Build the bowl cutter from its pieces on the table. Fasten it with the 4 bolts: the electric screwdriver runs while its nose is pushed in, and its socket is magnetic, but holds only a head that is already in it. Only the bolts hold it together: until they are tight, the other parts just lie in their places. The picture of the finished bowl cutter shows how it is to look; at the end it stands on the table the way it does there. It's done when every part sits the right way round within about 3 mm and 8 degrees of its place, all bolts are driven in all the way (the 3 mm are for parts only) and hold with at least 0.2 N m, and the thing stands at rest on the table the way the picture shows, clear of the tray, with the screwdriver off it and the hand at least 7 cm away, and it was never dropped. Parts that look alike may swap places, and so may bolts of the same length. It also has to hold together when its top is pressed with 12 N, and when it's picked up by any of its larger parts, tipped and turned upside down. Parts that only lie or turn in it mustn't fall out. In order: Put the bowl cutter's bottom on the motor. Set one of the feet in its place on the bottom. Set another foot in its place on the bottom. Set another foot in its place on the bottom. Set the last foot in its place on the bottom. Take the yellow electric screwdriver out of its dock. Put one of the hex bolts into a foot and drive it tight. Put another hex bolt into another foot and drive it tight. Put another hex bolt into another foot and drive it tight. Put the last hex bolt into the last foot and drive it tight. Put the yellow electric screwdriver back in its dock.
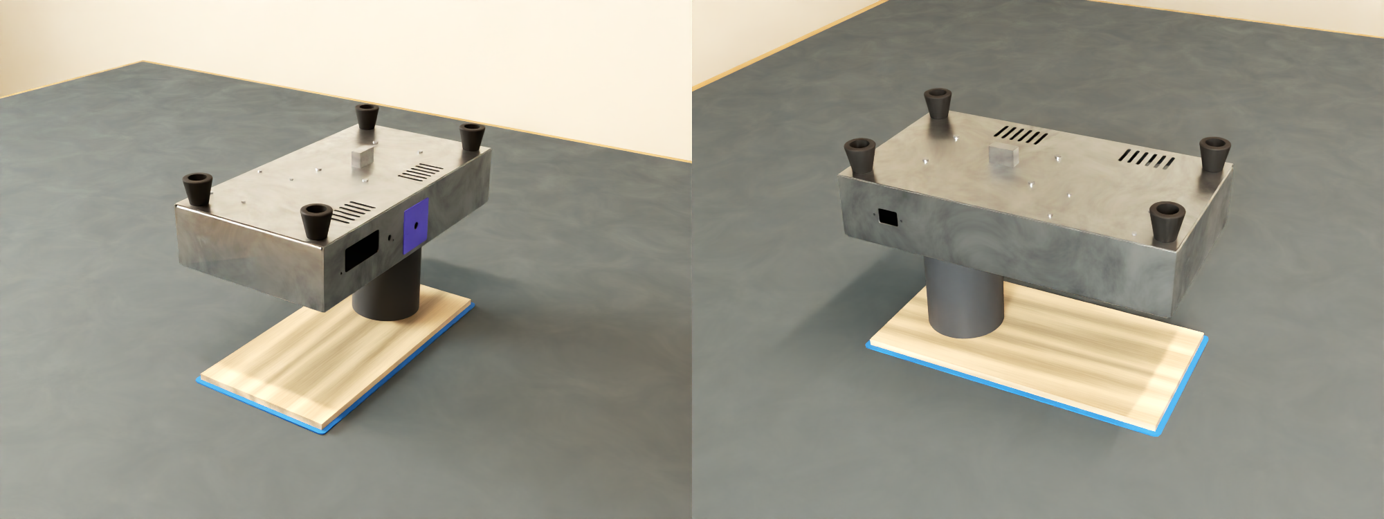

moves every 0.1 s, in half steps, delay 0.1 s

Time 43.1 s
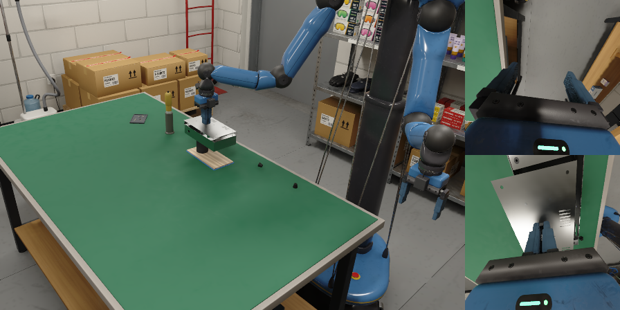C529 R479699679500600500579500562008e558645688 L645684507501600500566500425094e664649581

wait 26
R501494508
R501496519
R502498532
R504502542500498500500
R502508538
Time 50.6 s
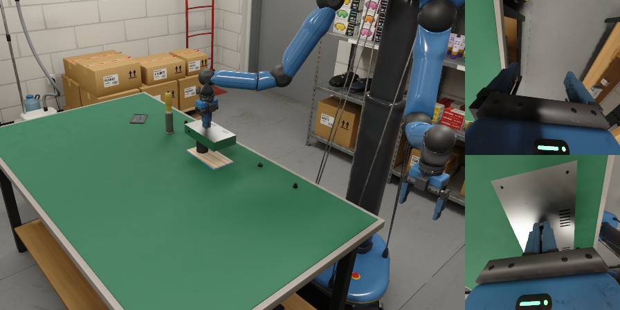C529 R479708690500600500578500563008e559645692 L645684507500600500566500425094e664649581

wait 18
R504500500
R504500500502498499500
hold
hold
hold
hold
hold
hold
hold
hold
hold
hold
hold
hold
hold
hold
hold
hold
hold
R502500499
R501500497500500500500
R499500498
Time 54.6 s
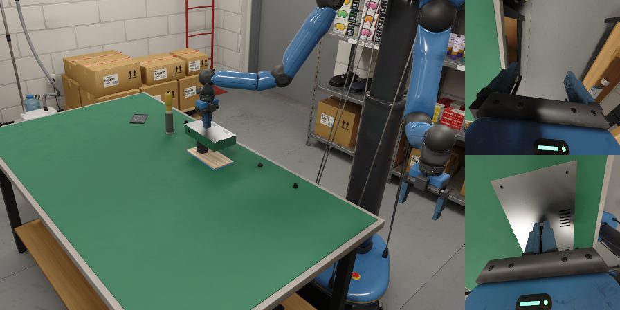C529 R479708690500600501578500563008e559645692 L645684507500600500566500425094e664649581

hold
hold
hold
hold
hold
hold
hold
hold
hold
hold
hold
hold
hold
hold
hold
hold
hold
hold
hold
R499500496
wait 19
R497506499499500498528
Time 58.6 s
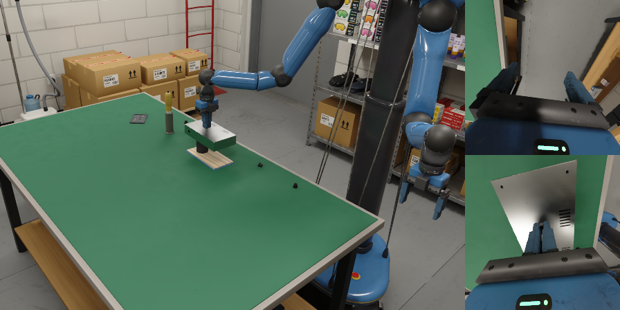C529 R479708690500600501578500563008e559645692 L645684507500600500566500425094e664649581

hold
hold
R497504499
hold
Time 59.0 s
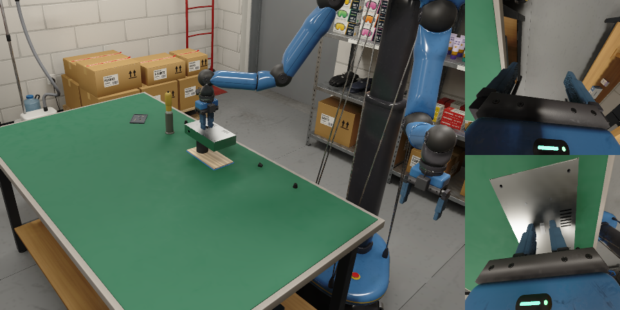C529 R479709689501600500578499563035e558645692 L645684507500600500566500425094e664649581

hold
hold
hold
hold
